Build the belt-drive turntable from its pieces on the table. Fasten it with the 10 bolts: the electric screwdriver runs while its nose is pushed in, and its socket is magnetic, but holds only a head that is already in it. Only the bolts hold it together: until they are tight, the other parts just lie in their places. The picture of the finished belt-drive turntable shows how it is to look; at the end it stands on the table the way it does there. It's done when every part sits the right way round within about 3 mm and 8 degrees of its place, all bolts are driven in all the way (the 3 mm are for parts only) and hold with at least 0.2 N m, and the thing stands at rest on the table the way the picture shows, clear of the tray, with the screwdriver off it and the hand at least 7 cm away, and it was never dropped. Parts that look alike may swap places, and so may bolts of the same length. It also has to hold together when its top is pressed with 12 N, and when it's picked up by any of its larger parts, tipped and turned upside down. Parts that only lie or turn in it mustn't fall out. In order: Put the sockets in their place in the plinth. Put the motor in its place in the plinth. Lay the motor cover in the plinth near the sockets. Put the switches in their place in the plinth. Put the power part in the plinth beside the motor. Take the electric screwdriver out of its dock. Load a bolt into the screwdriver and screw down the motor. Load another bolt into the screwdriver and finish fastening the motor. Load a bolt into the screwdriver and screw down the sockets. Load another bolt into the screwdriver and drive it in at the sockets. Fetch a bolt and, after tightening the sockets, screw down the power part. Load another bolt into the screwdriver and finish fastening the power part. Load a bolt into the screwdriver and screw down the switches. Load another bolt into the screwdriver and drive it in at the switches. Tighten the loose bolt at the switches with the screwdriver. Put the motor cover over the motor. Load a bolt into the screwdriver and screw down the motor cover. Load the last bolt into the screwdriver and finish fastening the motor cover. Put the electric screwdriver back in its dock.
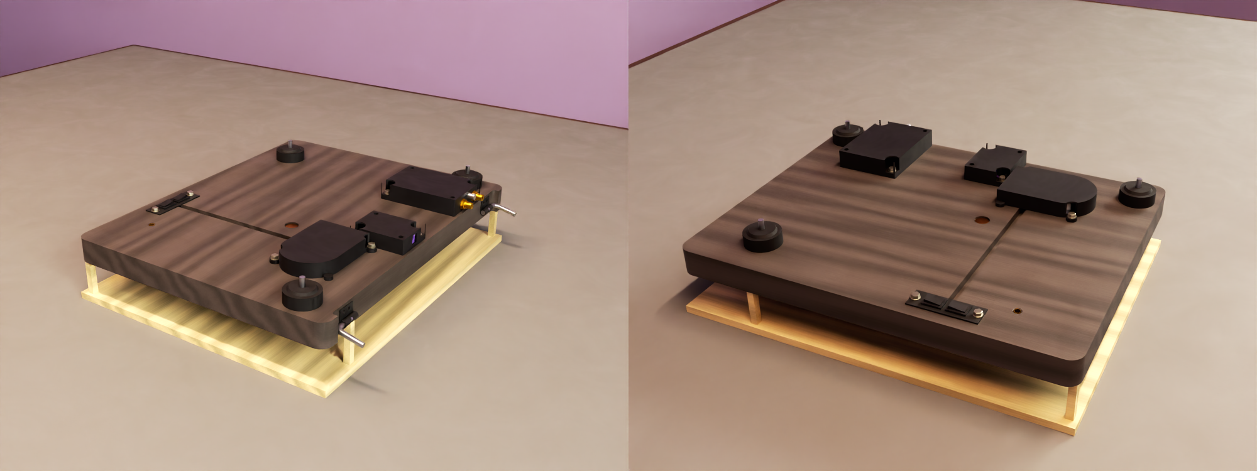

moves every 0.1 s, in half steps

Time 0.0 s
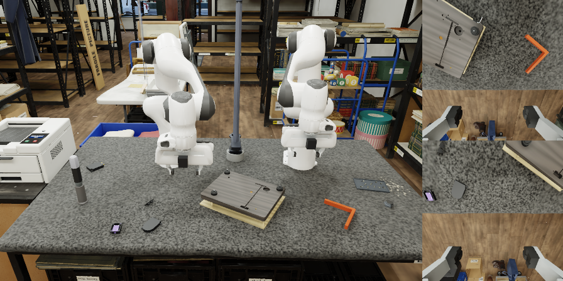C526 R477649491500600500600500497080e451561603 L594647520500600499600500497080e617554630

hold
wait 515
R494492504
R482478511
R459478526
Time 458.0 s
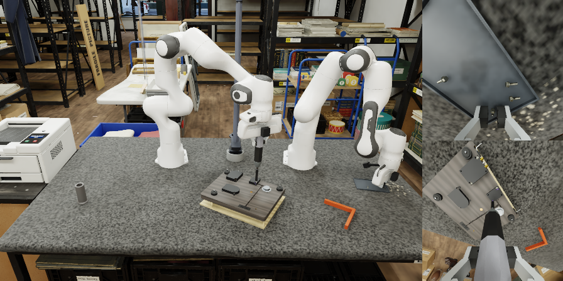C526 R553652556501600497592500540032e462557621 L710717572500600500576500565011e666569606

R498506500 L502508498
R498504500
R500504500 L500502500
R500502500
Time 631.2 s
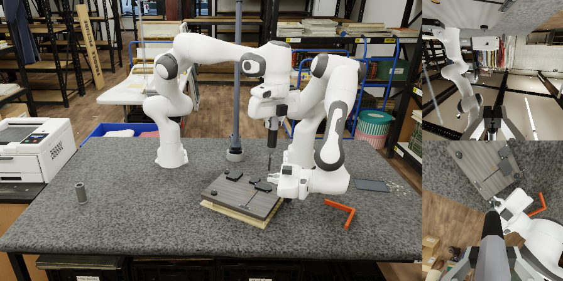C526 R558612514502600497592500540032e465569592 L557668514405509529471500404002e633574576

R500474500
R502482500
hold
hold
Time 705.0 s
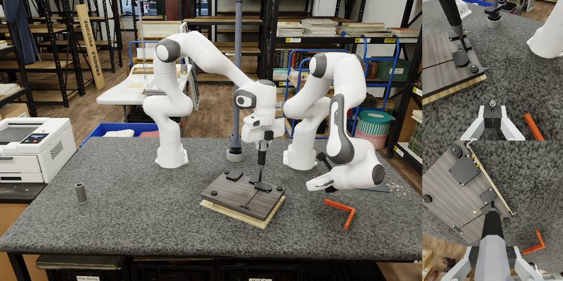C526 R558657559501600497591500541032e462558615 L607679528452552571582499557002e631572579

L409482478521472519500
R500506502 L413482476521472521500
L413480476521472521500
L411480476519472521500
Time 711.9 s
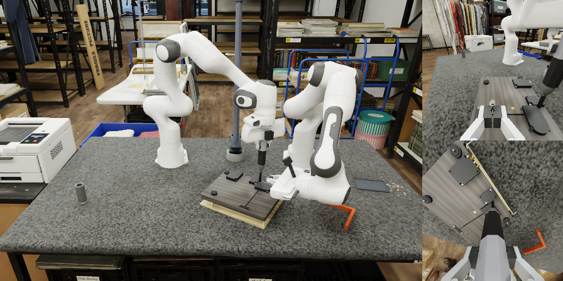C526 R558657559501600496592500540032e462558615 L558669515415509552552500585002e628581569

R500494502 L500500500500500498500
R498478502 L500498500498500496500
R498454502 L500498498496500494500
R500426500 L500498498496500494500
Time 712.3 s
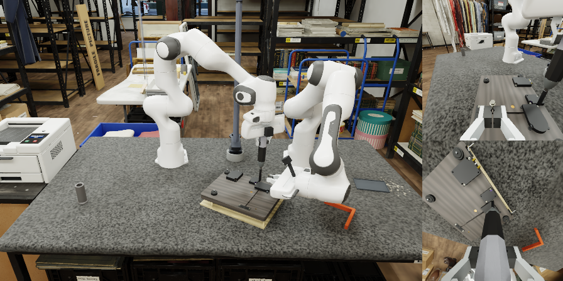C526 R557653559502600497592500540032e462557619 L558668515415512552552500585002e628580570

R502404496 L500498500498500496500
R502396496 L502498500498500496500
R502394494 L502498500
R502396492
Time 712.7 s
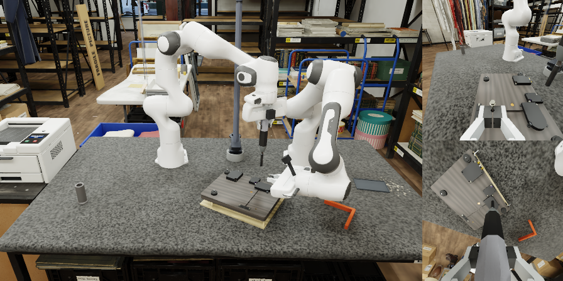C526 R558631558502600496592500540032e462556630 L558668515416515552553500585002e627579571

R503398482
R505402470
R502414452
R499426434
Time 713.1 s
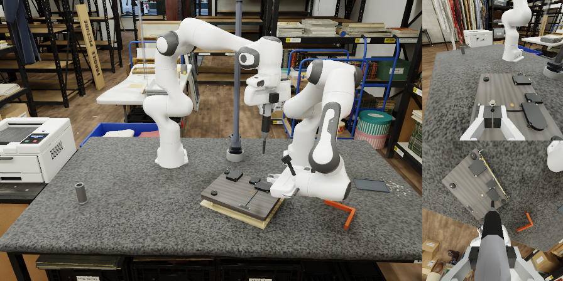C526 R558612551501600496592500540032e462556627 L558668515416515552553500585002e627579571

R498448418
R498466406
R497484402
R497494402
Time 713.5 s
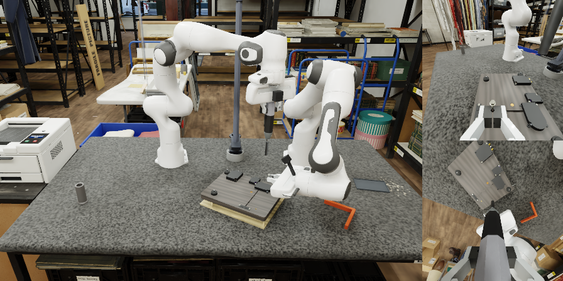C526 R558606532501600497592500540032e461560608 L558668515416515552552500585002e627579571

R498502410
R500506418
R501506438498500498500
R502506458
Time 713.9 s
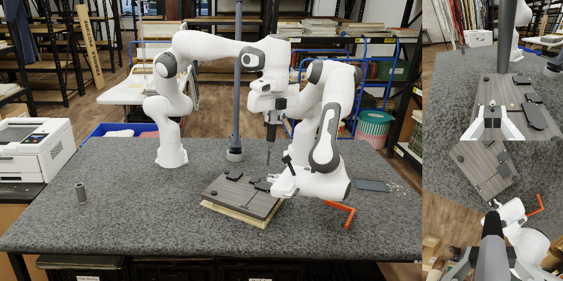C526 R557608516502600496592500540032e464567594 L558668515416515552553500585002e627579571

R501502478
hold
R500498500
hold
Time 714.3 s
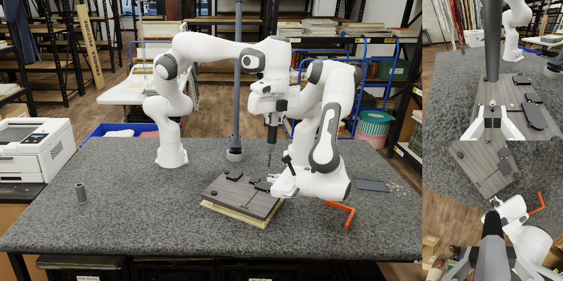C526 R558608515502600496592500540032e464568592 L558668515416515552553500585002e627579571

hold
R500496500
hold
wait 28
R500504500
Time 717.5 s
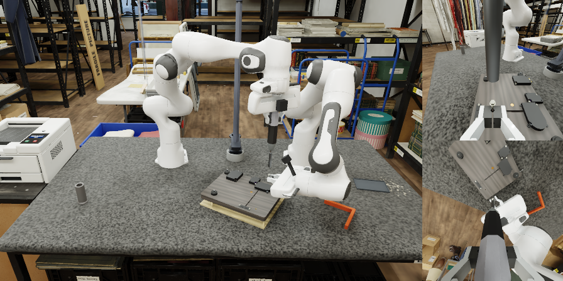C526 R558608515502600496592500540032e465568592 L558668515416515552553500585002e627579571

R500516500
R498522500
R498518500
R500514500
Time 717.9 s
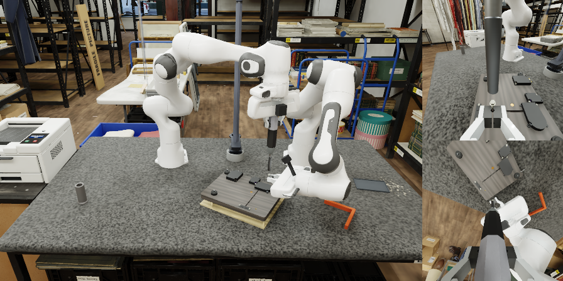C526 R558613515502600496592500540032e464568593 L558668515416515552553500585002e627579571

R502512498
R500510498
R500508500
R500504500e494502494
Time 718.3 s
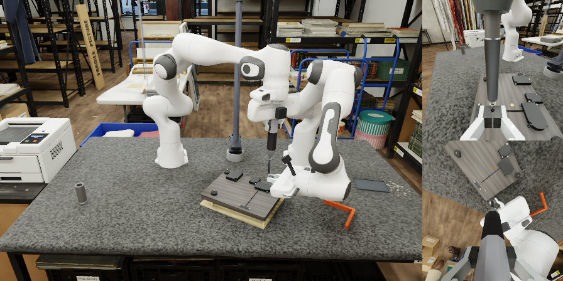C526 R558615514502600496592500540032e464568592 L558668515416515552553500585002e627579571

R500502500
R500504498
R502510500
R500514500
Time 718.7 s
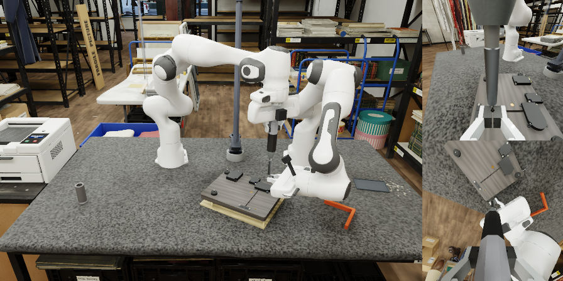C526 R558617514502600496592500540032e463569591 L558668515416515552552500585002e627579571

R498512500
R498514500
R500516500
R500516500
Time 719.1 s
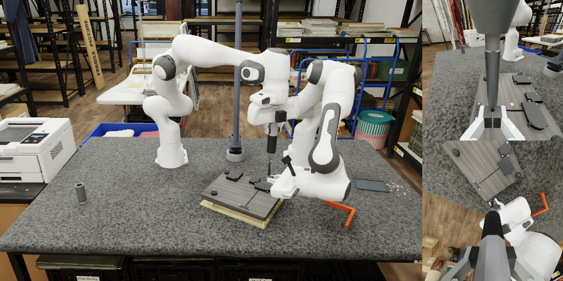C526 R558619514502600496592500540032e463569591 L558669515416516552553500585002e627579571

hold
hold
hold
R500504500
R500498500
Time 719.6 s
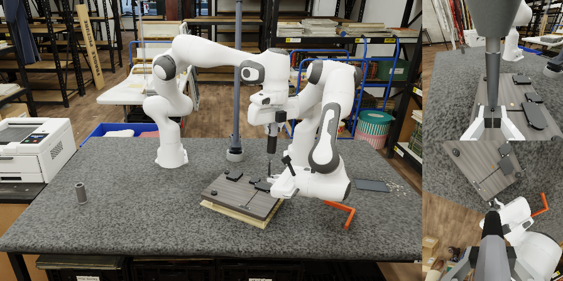C526 R558618514502600496592500540032e463569592 L558669515416515552553500585002e627579571

R500496500
L500496500
hold
hold
hold
hold
L500498500500500500507
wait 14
R500506500
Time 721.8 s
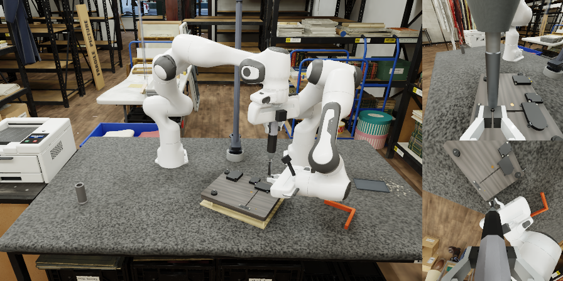C526 R558618514502600496592500540032e463569592 L558668515416516552553500585002e627579571

R500510500
R500516502
R500516502
hold
